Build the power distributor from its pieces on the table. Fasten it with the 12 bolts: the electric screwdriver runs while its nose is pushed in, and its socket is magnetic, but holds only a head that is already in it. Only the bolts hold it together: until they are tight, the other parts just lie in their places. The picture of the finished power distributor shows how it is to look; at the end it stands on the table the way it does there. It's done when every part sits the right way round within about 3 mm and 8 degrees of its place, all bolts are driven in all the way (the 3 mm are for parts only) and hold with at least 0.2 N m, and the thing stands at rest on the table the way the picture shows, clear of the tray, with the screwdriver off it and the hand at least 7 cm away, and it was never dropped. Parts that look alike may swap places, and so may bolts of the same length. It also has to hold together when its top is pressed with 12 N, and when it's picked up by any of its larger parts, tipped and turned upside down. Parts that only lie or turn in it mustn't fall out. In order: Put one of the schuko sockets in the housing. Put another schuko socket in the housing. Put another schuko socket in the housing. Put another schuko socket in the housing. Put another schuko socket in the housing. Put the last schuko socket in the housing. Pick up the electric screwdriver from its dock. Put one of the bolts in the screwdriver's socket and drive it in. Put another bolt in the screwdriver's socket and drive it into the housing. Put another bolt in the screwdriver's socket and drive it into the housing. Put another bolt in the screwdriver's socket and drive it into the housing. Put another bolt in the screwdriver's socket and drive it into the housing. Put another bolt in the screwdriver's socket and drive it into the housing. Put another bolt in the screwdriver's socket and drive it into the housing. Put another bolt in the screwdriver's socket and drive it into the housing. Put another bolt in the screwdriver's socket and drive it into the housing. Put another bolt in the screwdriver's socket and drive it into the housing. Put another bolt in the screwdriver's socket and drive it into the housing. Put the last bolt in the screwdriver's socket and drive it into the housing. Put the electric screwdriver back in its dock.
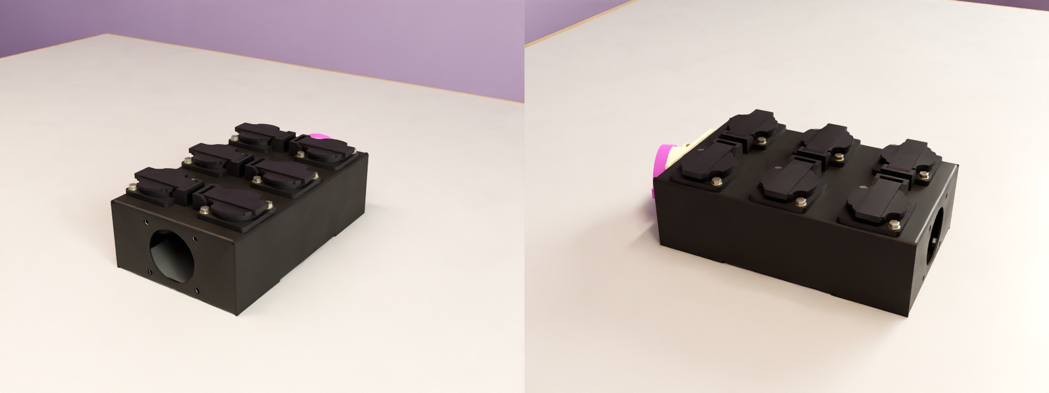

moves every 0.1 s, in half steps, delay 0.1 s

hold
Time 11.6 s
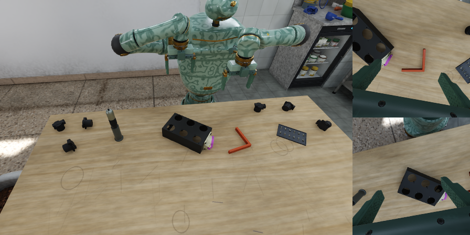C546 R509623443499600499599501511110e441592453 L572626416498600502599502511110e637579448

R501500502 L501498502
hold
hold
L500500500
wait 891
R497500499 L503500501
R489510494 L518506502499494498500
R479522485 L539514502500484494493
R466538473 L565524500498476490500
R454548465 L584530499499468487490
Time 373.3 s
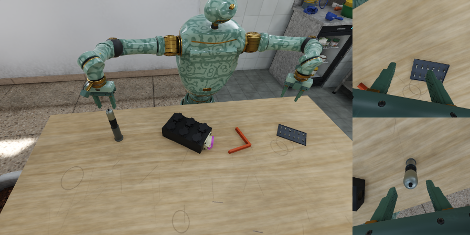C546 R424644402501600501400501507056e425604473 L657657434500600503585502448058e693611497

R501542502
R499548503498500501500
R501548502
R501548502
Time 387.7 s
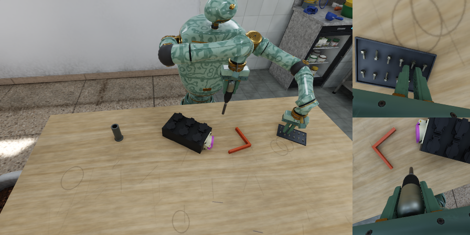C546 R566633415501600501400501506034e497591429 L658695408501600497413502549010e681636476

hold
hold
hold
hold
hold
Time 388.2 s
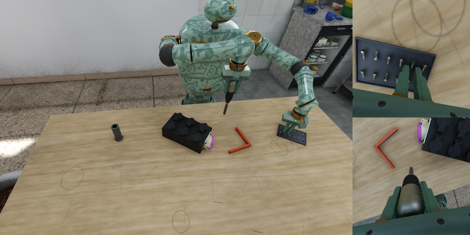C546 R566633415501600501400501506034e497591429 L658695408501600497413502549010e681636476

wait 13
L498500501
L498502501
L498506501498500501500
L498506501
L499504503
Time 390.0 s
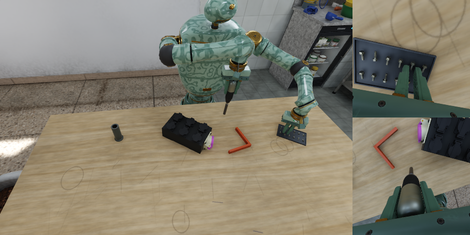C546 R566633415501600501400501506034e497591429 L658697408500600497413502549010e681637476

L501504502
L501506502
L500504500
L498502501
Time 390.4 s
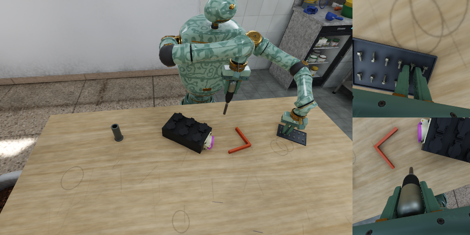C546 R566633415501600501400501506034e497591429 L658698408500600497413502549010e681637476

hold
L501500502
hold
hold
hold
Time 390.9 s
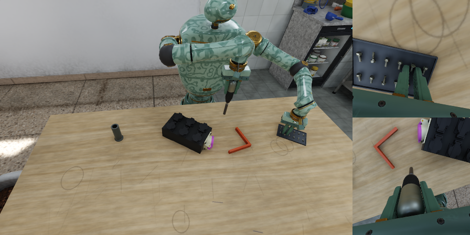C546 R566633415501600501400501506034e497591429 L658698408500600497413502549010e681637476

Le498510501
hold
L498500501
hold
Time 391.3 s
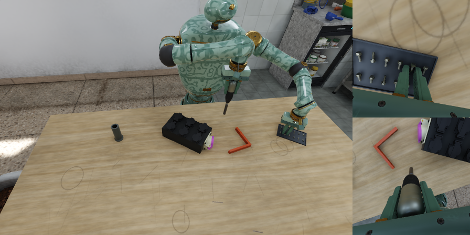C546 R566633415501600501400501506034e497592429 L658698408500600497413502549010e681639476

hold
hold
L499500503
L499502503
L501504502
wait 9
L500504500500500500497
hold
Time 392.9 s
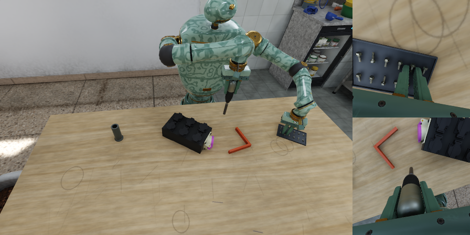C546 R566633415501600501400501506034e497592429 L658698408500600496413502549010e681639476

L499504503500500500497
hold
hold
hold
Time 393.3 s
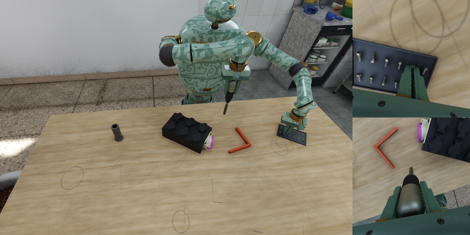C546 R566633415501600500400501506034e497592429 L658698408501600497413502549003e681639476

hold
L498504501500500500506
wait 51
L499496503
L499476503
L486454503501496502500
L460440507500486504500
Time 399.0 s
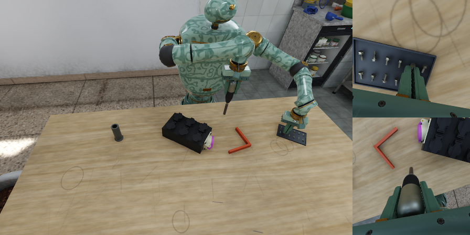C546 R566633415501600501400501506034e497591429 L657694408500600497412502548003e681637476

L431448510500474506500
L407468515502464510500
L395482518503454514500
L393486518502442516500
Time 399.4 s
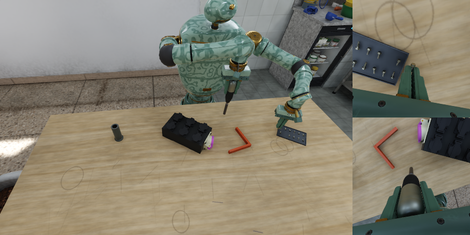C546 R566633415501600501400501506034e497591429 L639686411495600496403496524003e680634473

L395488518505432519500
L403488515507426523500
L413490513510424526500
L426490510515422526500
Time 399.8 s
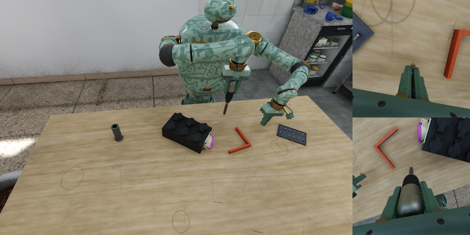C546 R566633415501600501400501506034e497591429 L618684413482598495406481471003e678634470

L437492510518424525500
L441492508521424526500
L445492509523424525500
L451492506526426526500
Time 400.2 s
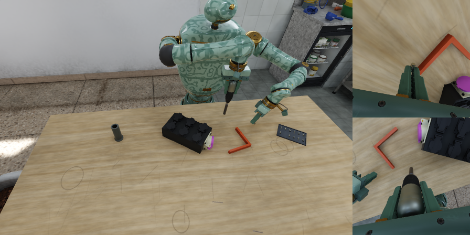C546 R566633415501600501400501506034e497591429 L606682415467594494441475423003e677635469

L455492507530428527500
L462494507534430527500
L465494505536432527500
L467492504537432528500
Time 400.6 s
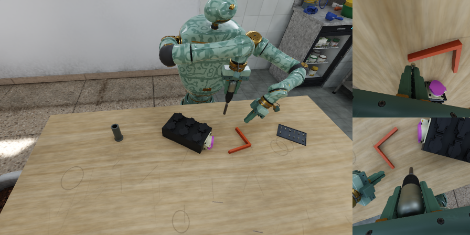C546 R566633415501600501400501506034e497592429 L597681415452587495493490401003e677637470

L467492504539434528500
L469492504540434530500
L472494505543436528500
L476494505548442528500
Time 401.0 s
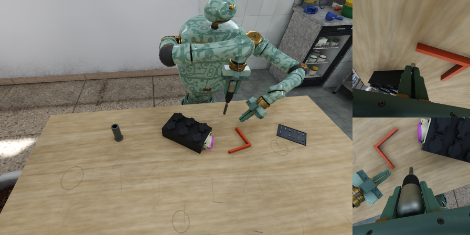C546 R566633415501600501400501506034e497592429 L591680416437578492539523411003e678638472

L478494504552446529500
L480492504555448530500
L480492504557448531500
L480492504557450531500
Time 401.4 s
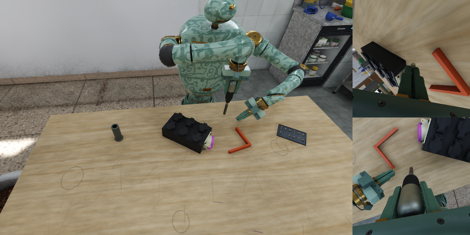C546 R566633415501600501400501506034e497592429 L587679416424565494558563449003e678640473

L482492503557450531500
L482492503557450529500
L484494502557454529500
L486494501556460527500
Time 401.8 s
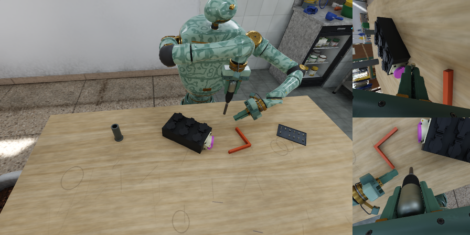C546 R566633415501600501400501506034e497592429 L583678417414550489550586502003e679642476

L490494502555468526500
L491494504555476526500e498504501
L491494506555480526500
L493494503555482526500
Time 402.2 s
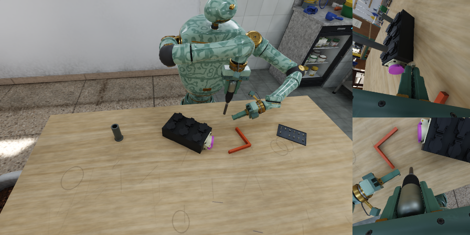C546 R566633415501600501400501506034e497591429 L581677417408538490529583547003e679643476

L493494503557482525500
L493494503557480525500
L493494503557480525500e493532514
L494494500555482526500e489546521
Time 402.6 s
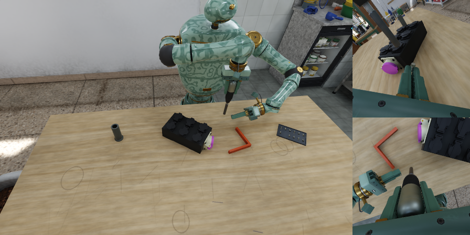C546 R566633415501600501400501506034e497591429 L580676418404525489506559580003e678648478

L494494500555482526500e486548525
L494494500557480525500e487546527
L492494501554480524500e485544527
L485494500547482522500e483542522
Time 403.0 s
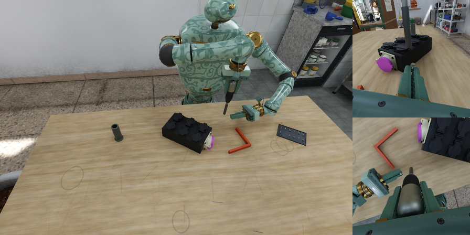C546 R566633415501600501400501506034e497592429 L578675418402512483486521597003e675657483

L473494496537488518500e476536510
L459498495521492511500
L454498492510496505500
L458498493
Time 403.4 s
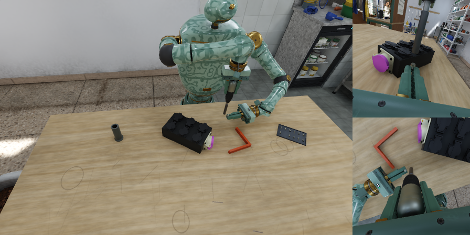C546 R566633415501600501400501506034e497591429 L571675416403507479479500598003e670663482

L472500494
L487500499
hold
hold
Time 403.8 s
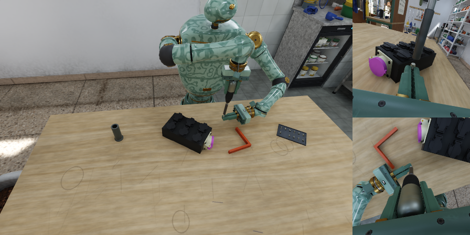C546 R566633415501600501400501506034e497591429 L567675416403507479479500598003e668664480

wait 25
R500500500
R500506500
R498508501
R498508501
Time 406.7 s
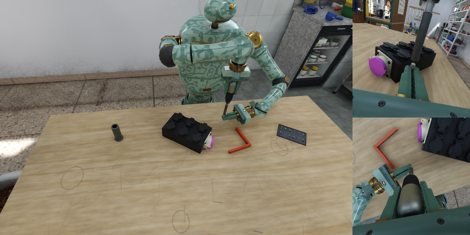C546 R566635415501600501400501506034e497592428 L567675416403507479479500598003e668664480

R499508503
R501508502
R501508502
R501508502
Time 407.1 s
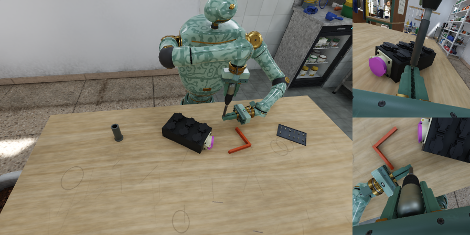C546 R566637415501600501400501506034e497594428 L567675416403508479479500598003e668664480

R499510503
hold
L500492500
hold
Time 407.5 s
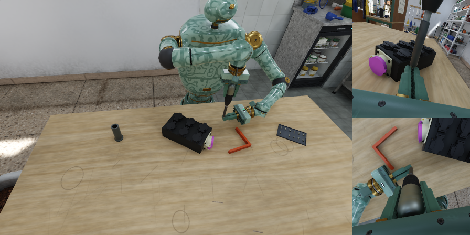C546 R566638415502600500400502506034e496594428 L567675416403508479479500598003e668663480

R501504502
R498506501
R498506501
hold
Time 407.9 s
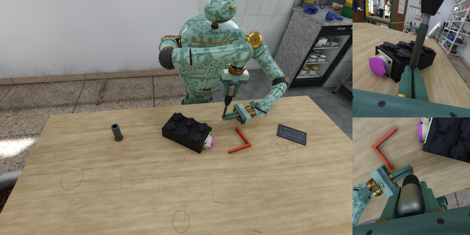C546 R566638415502600500400502506034e496595428 L567675415403508479479500598002e668663480

R501506502
hold
hold
R499506503
